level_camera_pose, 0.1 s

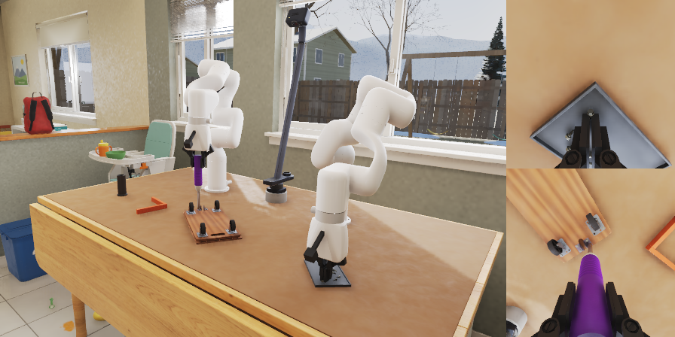R -215 282 1405, -1 100 -1, -97 -1 25, 31. L 205 472 880, 0 100 0, -79 0 62, 2. Camera 500, 0 21 98, 100 -2 0
R446571601499600499403499525031 L551618470500600500421500562002

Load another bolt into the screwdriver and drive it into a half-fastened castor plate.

R446572602499600499403499525000 L552617470500600500421500561000
